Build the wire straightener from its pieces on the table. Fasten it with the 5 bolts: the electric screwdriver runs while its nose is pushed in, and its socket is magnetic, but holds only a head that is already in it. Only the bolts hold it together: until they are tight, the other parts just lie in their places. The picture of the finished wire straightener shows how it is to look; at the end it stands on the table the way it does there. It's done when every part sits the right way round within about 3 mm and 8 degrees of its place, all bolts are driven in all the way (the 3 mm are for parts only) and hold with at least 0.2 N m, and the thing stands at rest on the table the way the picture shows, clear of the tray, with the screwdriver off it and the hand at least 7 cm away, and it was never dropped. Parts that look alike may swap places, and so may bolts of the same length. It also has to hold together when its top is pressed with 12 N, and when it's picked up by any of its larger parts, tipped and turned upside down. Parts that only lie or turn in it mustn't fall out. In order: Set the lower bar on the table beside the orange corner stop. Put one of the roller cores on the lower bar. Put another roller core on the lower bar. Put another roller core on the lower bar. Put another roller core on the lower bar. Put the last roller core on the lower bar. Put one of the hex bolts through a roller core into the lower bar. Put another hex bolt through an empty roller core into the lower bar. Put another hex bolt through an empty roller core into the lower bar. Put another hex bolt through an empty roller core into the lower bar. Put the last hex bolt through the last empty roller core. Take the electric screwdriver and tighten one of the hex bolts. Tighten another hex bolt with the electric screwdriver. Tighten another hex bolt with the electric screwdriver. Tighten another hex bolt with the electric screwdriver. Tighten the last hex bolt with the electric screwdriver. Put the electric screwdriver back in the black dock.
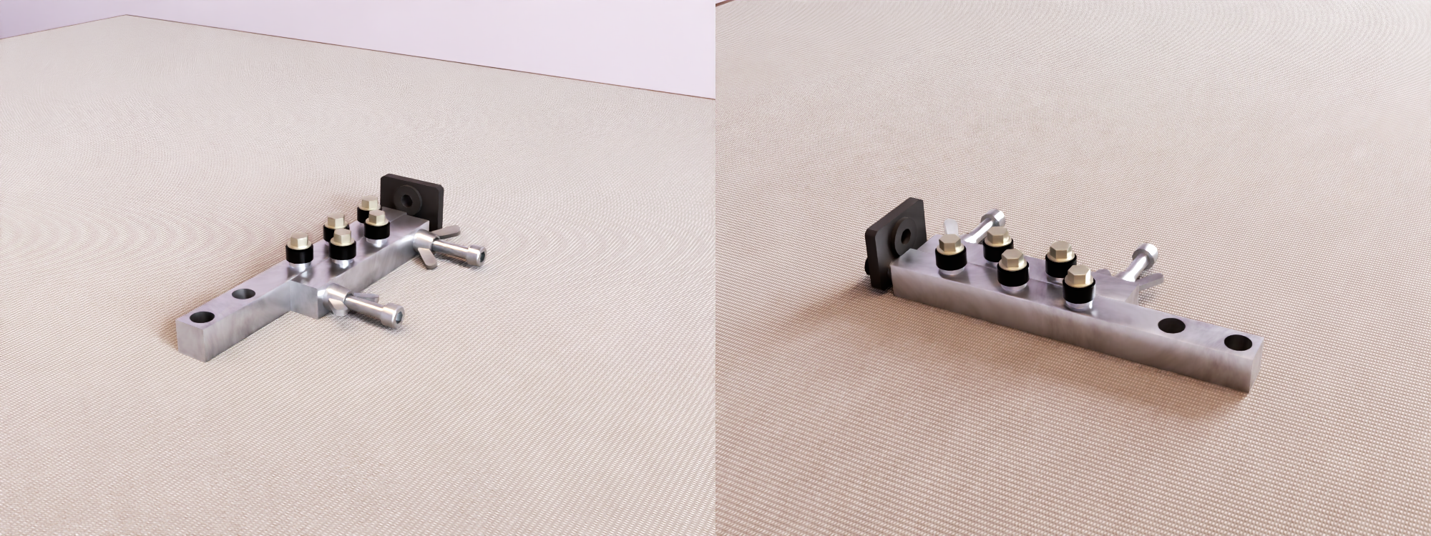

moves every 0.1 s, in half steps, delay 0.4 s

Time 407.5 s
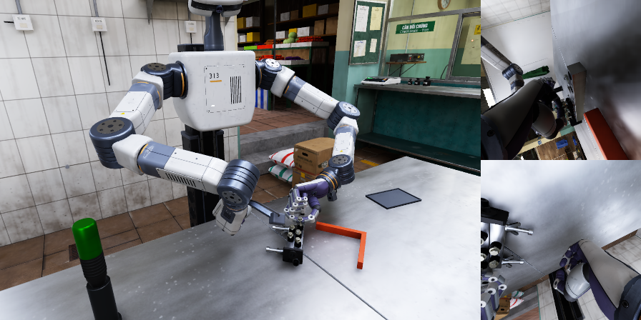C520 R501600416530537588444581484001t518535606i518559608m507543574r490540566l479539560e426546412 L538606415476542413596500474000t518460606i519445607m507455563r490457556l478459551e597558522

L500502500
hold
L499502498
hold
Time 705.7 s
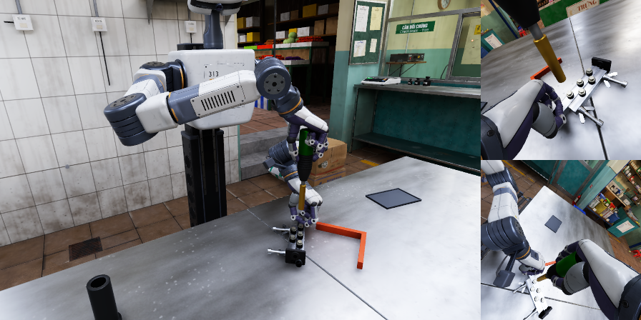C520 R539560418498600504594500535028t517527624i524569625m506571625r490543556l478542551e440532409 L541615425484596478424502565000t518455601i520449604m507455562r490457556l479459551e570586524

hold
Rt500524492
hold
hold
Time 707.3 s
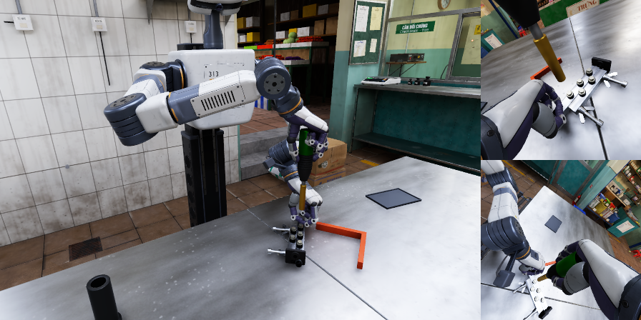C520 R539560418498600504594500535028t516527624i524569625m506571625r490543556l478542551e440532409 L541615425484596478424502565000t518455601i520449604m507455562r490457556l479459551e570586524

hold
hold
Rt503524492
hold
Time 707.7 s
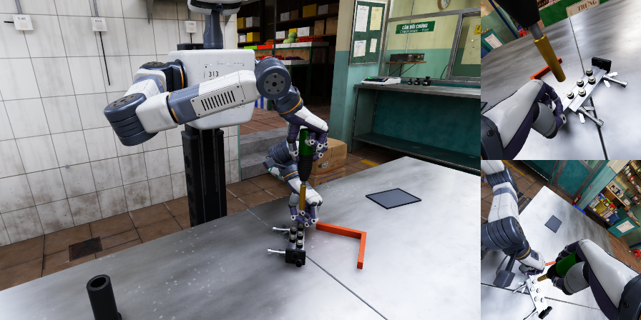C520 R539560418498600504594500535028t516527624i524569625m506571625r490543556l478542551e440532409 L541615425484596478424502565000t518455601i520449604m507455562r490457556l479459551e570586524

hold
hold
hold
hold
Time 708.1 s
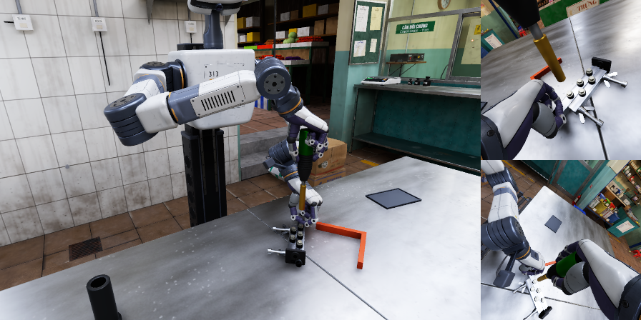C520 R539560418498600504594500535028t516527624i524569625m506571625r490543556l478542551e440532409 L541615425484596478424502565000t518455601i520449604m507455562r490457556l479459551e570586524

hold
hold
hold
hold
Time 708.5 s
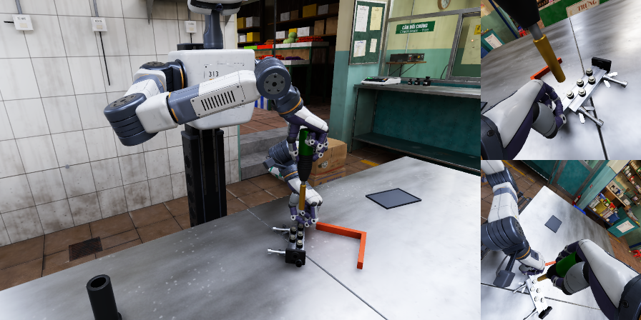C520 R539560418498600504594500535028t517527624i524569625m506571625r490543556l478542551e440532409 L541615425484596478424502565000t518455601i520449604m507455562r490457556l479459551e570586524

hold
Rt501524492i498490498
hold
hold
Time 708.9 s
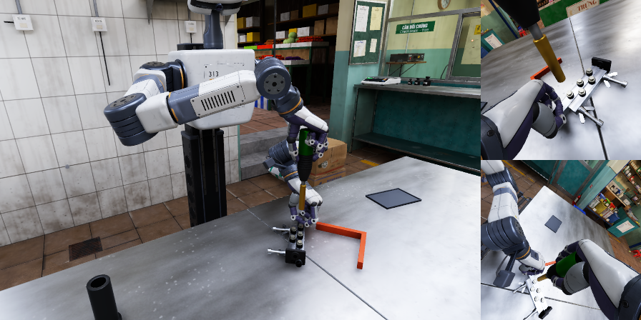C520 R539560418498600504594500535028t517527624i524569625m506571625r490543556l478542551e440532409 L541615425484596478424502565000t518455601i520449604m507455562r490457556l479459551e570586524

Ri499489497
hold
hold
hold
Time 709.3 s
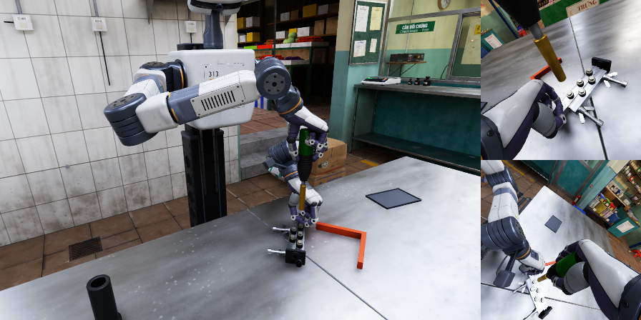C520 R539560418498600504594500535028t516527624i523569625m506571625r490543556l478542551e440532409 L541615425484596478424502565000t518455601i520449604m507455562r490457556l479459551e570586524

hold
hold
hold
Rt502524492
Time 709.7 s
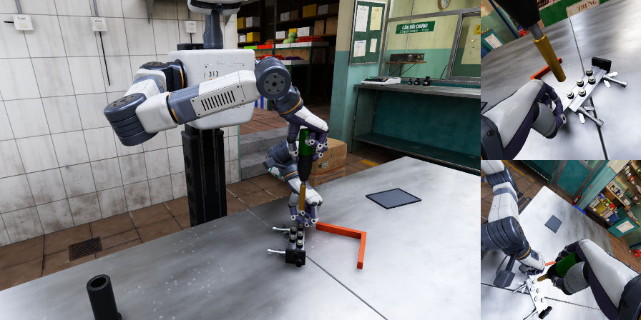C520 R539560418498600504594500535028t516527624i524569625m506571625r490543556l478542551e440532409 L541615425484596478424502565000t518455601i520449604m507455562r490457556l479459551e570586524

hold
hold
hold
hold
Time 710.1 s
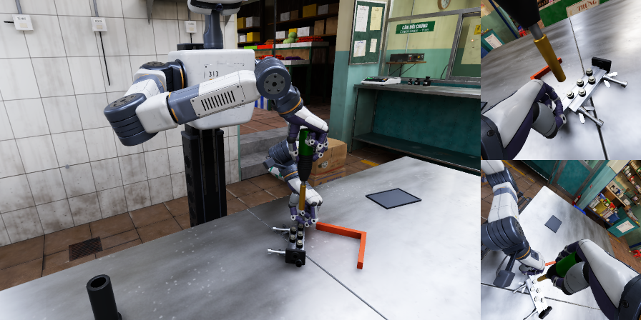C520 R539560418498600504594500535028t516527624i524569625m506571625r490543556l478542551e440532409 L541615425484596478424502565000t518455601i520449604m507455562r490457556l479459551e570586524

hold
hold
hold
hold
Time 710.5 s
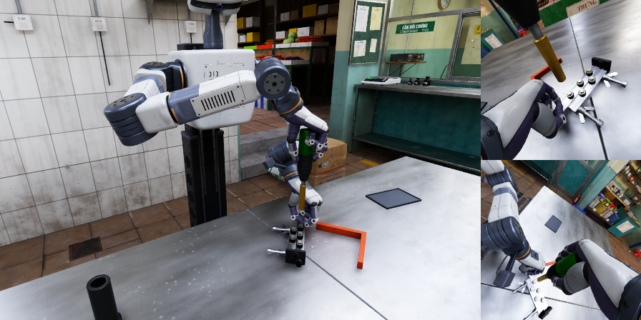C520 R539560418498600504594500535028t516527624i524569625m506571625r490543556l478542551e440532409 L541615425484596478424502565000t518455601i520449604m507455562r490457556l479459551e570586524

hold
hold
hold
hold
